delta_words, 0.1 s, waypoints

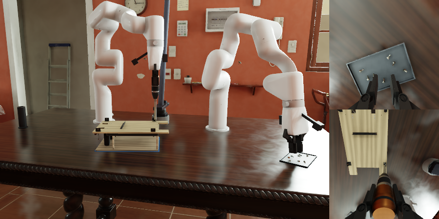R -43 107 1249, 0 100 -1, -2 1 100, 34. L 503 334 991, 8 99 -15, -87 0 -49, 26. Camera 386, 0 19 98, 100 -1 0

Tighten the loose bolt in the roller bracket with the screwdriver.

R right 1 down 3 tipaway 0 close 10 L right 0
